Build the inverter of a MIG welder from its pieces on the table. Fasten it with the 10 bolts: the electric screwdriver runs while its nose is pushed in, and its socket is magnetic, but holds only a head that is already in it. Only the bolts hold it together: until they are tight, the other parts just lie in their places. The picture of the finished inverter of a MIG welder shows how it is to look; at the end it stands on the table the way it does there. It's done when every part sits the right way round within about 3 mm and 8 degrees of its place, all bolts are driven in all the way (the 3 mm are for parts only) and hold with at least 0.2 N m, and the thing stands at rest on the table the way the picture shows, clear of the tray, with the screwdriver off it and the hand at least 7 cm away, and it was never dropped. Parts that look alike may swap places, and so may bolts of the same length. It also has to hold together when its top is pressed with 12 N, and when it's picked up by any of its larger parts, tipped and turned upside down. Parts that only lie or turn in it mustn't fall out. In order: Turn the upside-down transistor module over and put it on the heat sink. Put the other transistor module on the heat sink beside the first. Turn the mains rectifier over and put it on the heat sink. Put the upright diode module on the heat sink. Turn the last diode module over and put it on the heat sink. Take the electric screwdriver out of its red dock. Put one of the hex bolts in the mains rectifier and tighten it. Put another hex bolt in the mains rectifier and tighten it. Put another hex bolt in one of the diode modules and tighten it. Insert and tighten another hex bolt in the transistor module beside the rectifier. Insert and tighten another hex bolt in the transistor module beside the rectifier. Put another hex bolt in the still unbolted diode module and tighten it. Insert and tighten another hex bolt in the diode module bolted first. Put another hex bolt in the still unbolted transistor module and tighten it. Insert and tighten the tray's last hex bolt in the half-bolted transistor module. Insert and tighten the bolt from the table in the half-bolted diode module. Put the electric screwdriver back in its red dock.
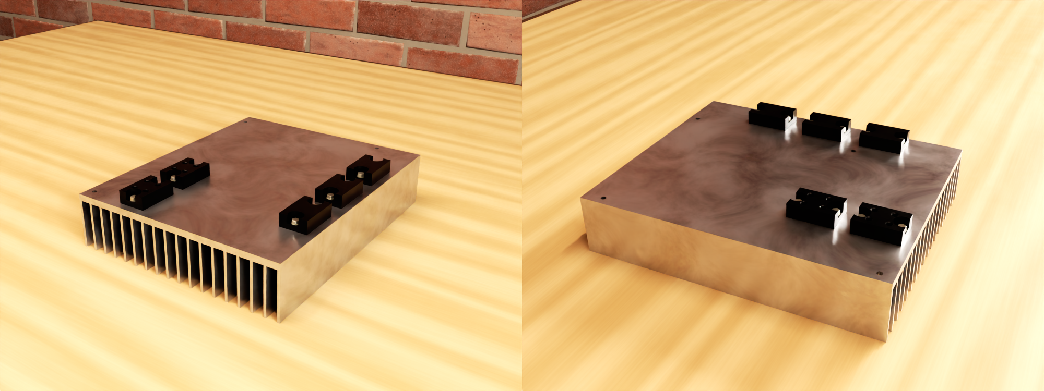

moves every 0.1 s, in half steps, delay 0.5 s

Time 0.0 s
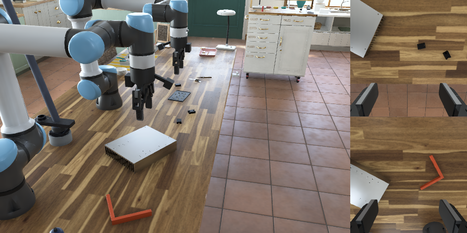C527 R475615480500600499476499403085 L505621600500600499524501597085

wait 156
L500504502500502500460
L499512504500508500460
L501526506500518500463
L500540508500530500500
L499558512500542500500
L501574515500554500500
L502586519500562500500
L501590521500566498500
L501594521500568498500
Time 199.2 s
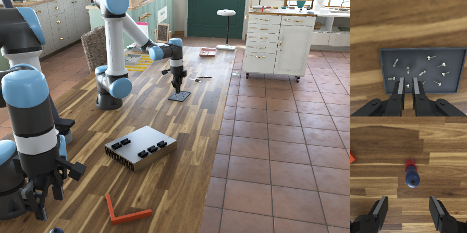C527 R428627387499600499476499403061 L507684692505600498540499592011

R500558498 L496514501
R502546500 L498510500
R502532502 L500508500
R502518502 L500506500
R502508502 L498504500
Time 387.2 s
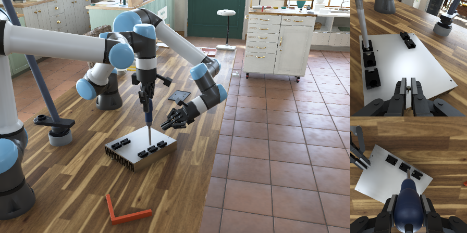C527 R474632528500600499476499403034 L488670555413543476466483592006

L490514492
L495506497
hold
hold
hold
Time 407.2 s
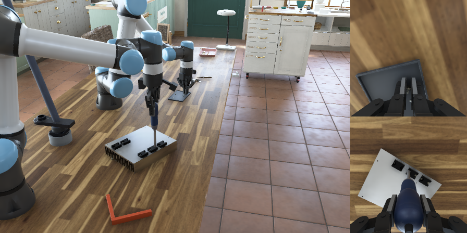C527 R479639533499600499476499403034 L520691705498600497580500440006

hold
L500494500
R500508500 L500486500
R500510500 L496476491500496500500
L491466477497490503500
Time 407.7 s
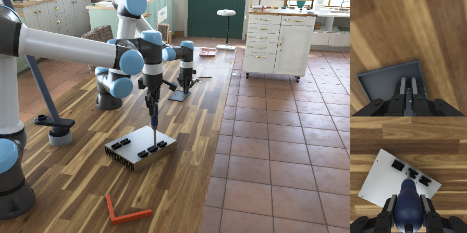C527 R479639533499600499476499403034 L520691705498600497580500440006

L483464455496482509500
L474468435497472514500
L465478418498462518500
L459488411497456522500
R500508500 L458492406497456524500
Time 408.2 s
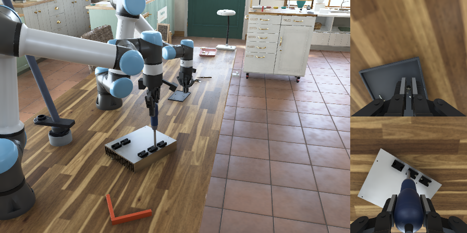C527 R479639534499600499476499403034 L519688704498600497580500441006

L458494406498456526500
L456494404500454527500
L455494402500454527500
L456494404502456527500
L456490406504458528500
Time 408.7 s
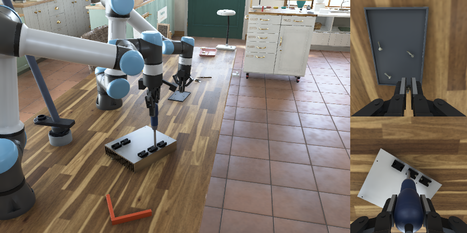C527 R479639534499600499476498403034 L512681686487599492594510466006

L456490406506458528500
L456494406508458528500
L454496405507458530500
L452492403509460531500
L455488402511462531500
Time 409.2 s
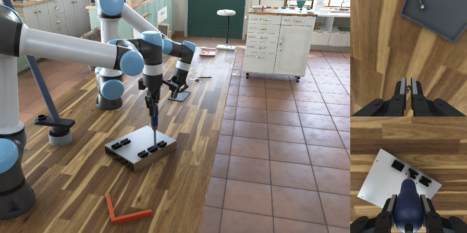C527 R479640534499600498476498403034 L499679660469594483594532507006

L458486402511462531500
L459490401513462532500
L457494400515464532500
R500508500 L457494400517464535500
L457494402517466535500
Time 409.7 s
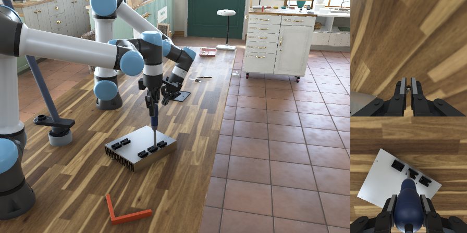C527 R479640534499600498476498403034 L486677634453585476573552544006

L458492404517468535500
L457490402519468535500
L457490400521468535500
L457488398523470536500
L457486398525472536500
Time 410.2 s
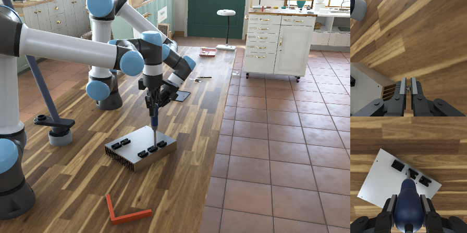C527 R479640534499600498476498403034 L474674607439573470536560572006

L457486398525474536500
L458490402525476536500
L458494402524476538500
L461498409525478536500
L460500413523480534500
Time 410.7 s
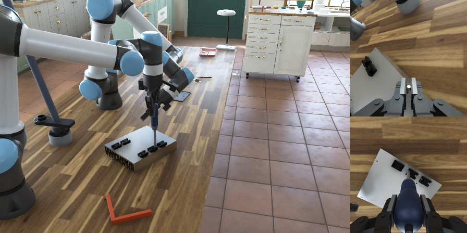C527 R479640534499600498476498403034 L462671580427558464495548588006

L461504426520484529500
L465512445514490522500
L475516466506494512500
L482516481501496504500
L492510492
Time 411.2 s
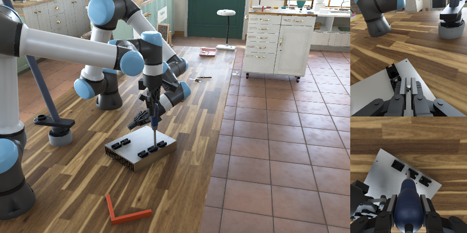C527 R479640534499600498476498403034 L451668554418542461465518592006

L497504497
hold
hold
hold
hold
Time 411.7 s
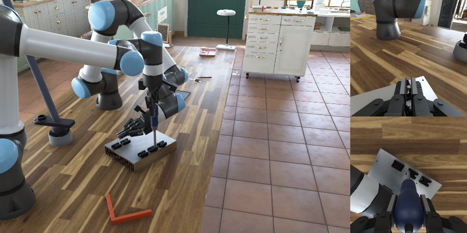C527 R479640534499600498476498403034 L442671540415533459457501590006

hold
hold
hold
hold
hold
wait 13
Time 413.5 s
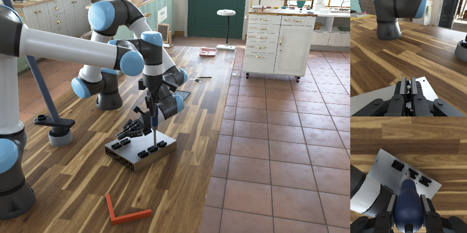C527 R479640534499600498476498403034 L442672540415532458456501590006

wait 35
R500506500
R498500500 L500506502
R498490500 L500512502
R500478500 L500514500
R502464500 L500514498
R502464500 L502512498
R500476498 L502508500
L502506502
R500496500
L500502498
hold
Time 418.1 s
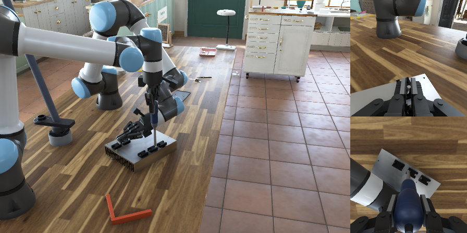C527 R479635534500600499476499403034 L442674540415532458456501590006

L498500498
L494500499
L496500501
L499500504
hold
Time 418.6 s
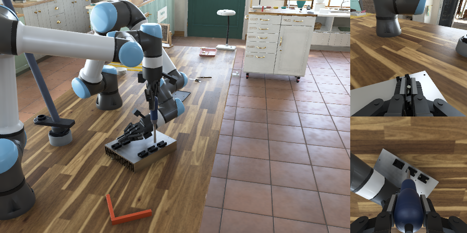C527 R479633533499600499476498403034 L442676540415532458456501590006

L500502502
L500502500
hold
hold
hold
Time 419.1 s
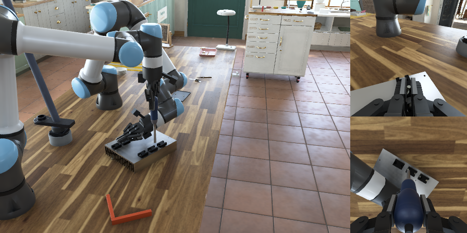C527 R479633533500600499476498403034 L442676540415532458456501590006

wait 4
L500502498
L500502500
hold
L502500502
hold
L500500502
L498500502
L498500500
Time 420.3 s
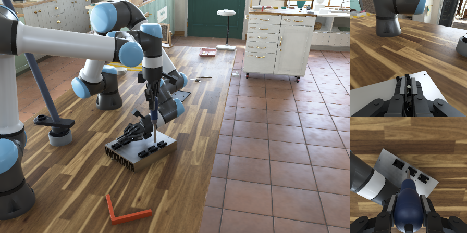C527 R479633533500600499476498403034 L442676540415532458456501590006

hold
hold
hold
hold
hold
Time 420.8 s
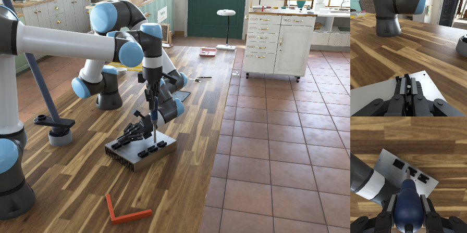C527 R479633533500600499476498403034 L442676540415532458456501590006

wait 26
L500498500500500502504
hold
hold
hold
L504498501
L509494504
R496496501 L519490515502500498500
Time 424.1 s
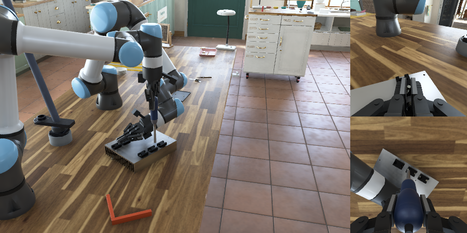C527 R479633533500600499476498403034 L442676540415532458456501590009

R487490501 L528486529507498497500
R470490506 L538488548515496495500
R451494509 L540492567524494495500
R429496513 L543496583528490494500
R413494513 L540502593533488491500
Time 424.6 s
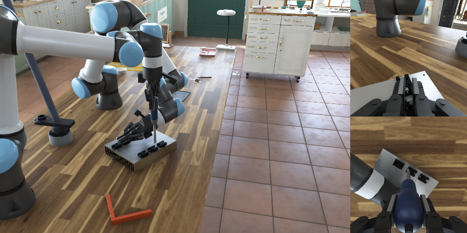C527 R479633533500600499476498403034 L443675541415532458456501590010

R403494513 L542504598535488489500
R402498515 L543502598535488491500
R417502514 L542502598533486491500
R436502512 L539506599533484489500
R459504507 L539508599533484489500
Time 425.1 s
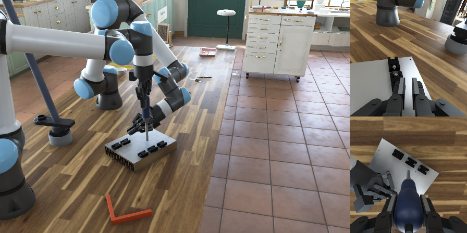C527 R468631535500600499476499403034 L453673556419542459451489586010

R479510503 L545508600533482489500
R493508503 L547508599533482489500
L546508595532480487500
L545506592530480486500
L542502594530478486500
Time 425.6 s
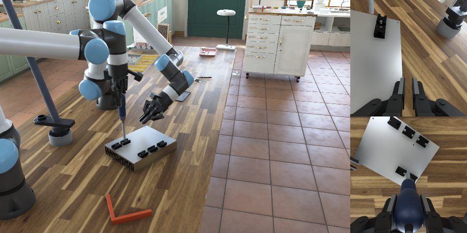C527 R445631539500600499476499403034 L464674582429560463437469571010

L540504597529478488500
L539506601528478486500
L537506601526476485500
L539504599526474485500
L542504598526474485500
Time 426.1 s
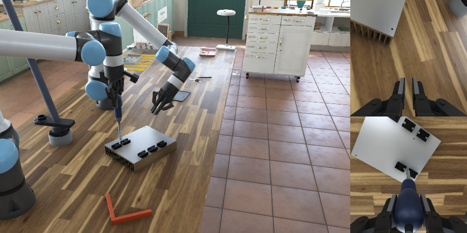C527 R442633540500600499476499403034 L477676609442576470422459547010

L542506596524474485500
L544506596522474484500
L545504598522474484500
L543502600522472483500
L541502601520472482500
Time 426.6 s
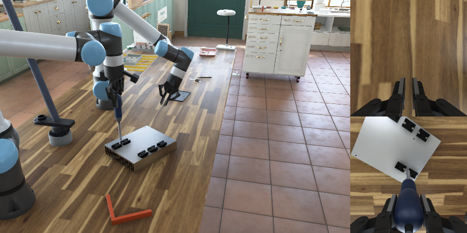C527 R442633540500600499476499403034 L488677636459588478409462517010

L540500597519472482500
L542498596517470479500
L542500587515472481500
L538506578512476482500
L532512567511480486500
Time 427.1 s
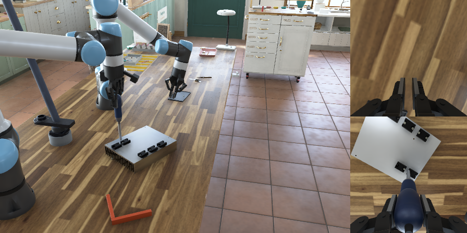C527 R442633540500600499476499403034 L500678663476596487404475486010

L525516553509484488500
L517518535506490491500
L507516516
L502514502
hold
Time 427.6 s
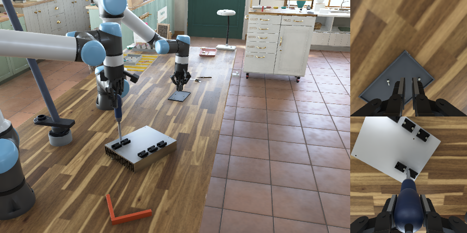C527 R442633540500600499476499403034 L510678687495600496409493459010

hold
hold
L500500500
hold
hold
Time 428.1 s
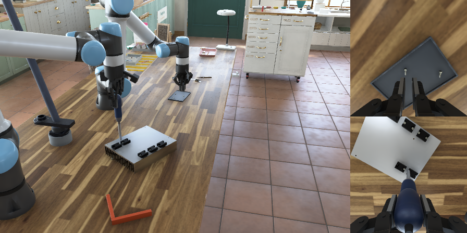C527 R442633540500600499476499403034 L514682695500600500412500452010

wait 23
R498502500 L500500498500498500496
R492508500 L503504495
R489512502 L507512489
R494512501 L508522481
R498510500 L511526478
R500508500 L508524483
R500506500 L504522491
R498504498 L501516496
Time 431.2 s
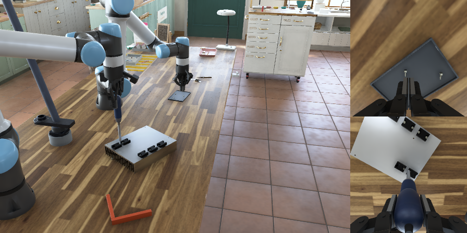C527 R441634540500600499476499403034 L514683694501600500413501451003

R498504500 L500510502
L499504506
R502502502 L495502511
R502504502 L493500515
L490500516
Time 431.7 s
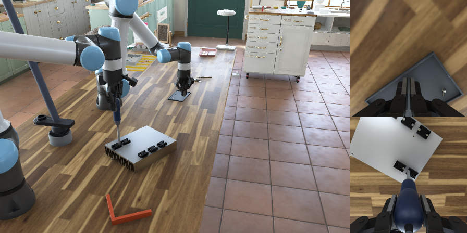C527 R441637540500600499476499403034 L516689690500600500413500451003

R498506502 L493500515
R498508500 L493498511500498500508
R500510500 L497490505
R500510500 L498480508502500500500
R500508500 L493472521503502503500
